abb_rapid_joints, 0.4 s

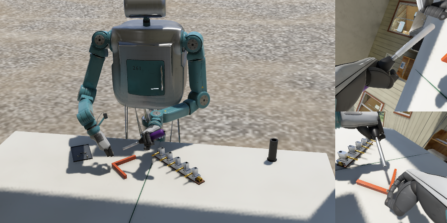R joints 20 18 -23 87 46 -73 -7, 431 -120 816, -34 21 -92, 81 56 -17, 0, tips 18 40 105, 19 54 107, 7 45 63. L joints 7 10 -45 95 -75 -49 61, 493 95 890, 73 30 -62, -69 29 -66, 0, tips 35 -64 103, 20 -37 68, 5 -37 67. Torso joints 379. Base. Camera 2022 437 1841, -89 -15 -43, -16 99 -2
T_ROB_R: MoveAbsJ [20.5,17.6,-22.8,87.2,46.4,-72.7,-7.4], vmax, fine, tool0;
T_ROB_R: g_MoveTo 0.0;
T_ROB_R: Set_thumb [18.1,40.0,105.5];
T_ROB_R: Set_index [19.0,53.6,106.8];
T_ROB_R: Set_middle [6.6,45.1,62.6];
T_ROB_L: MoveAbsJ [6.7,10.1,-45.0,94.8,-75.0,-49.1,61.2], vmax, fine, tool0;
T_ROB_L: g_MoveTo 0.0;
T_ROB_L: Set_thumb [35.1,-63.7,103.0];
T_ROB_L: Set_index [19.7,-37.2,68.1];
T_ROB_L: Set_middle [5.4,-37.4,66.7];
Set_torso [379.0];
Set_base [0.0,0.0,0.0];

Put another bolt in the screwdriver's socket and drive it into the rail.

T_ROB_R: MoveAbsJ [12.8,11.8,-16.5,91.5,39.5,-64.8,14.5], vmax, fine, tool0;
T_ROB_R: Set_thumb [18.2,43.5,103.1];
T_ROB_R: Set_index [19.6,49.6,104.4];
T_ROB_R: Set_middle [6.6,44.9,62.8];
T_ROB_L: MoveAbsJ [6.6,10.1,-45.0,95.0,-74.6,-49.1,60.9], vmax, fine, tool0;
T_ROB_L: Set_thumb [34.4,-65.6,102.0];
T_ROB_L: Set_index [21.1,-45.3,57.7];
T_ROB_L: Set_middle [5.5,-47.4,57.1];
